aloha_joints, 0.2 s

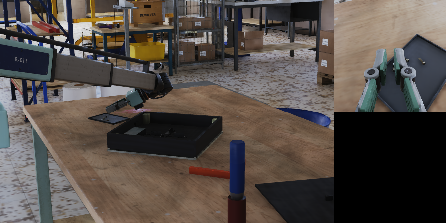R joints -38 75 275 275 55 -111 61, 625 666 54, -86 31 -41, 34 94 0, 10. Torso joints 685. Base. Camera 16 -1396 583, 37 90 -25, 92 -39 -2
[-0.658, 1.303, 0.275, 0.275, 0.964, -1.939, 1.065, 0.10, 0.685, 0.000, 0.000, 0.000]

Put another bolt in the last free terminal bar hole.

[-0.662, 1.291, 0.278, 0.278, 0.972, -1.936, 1.056, 0.10, 0.685, 0.000, 0.000, 0.000]
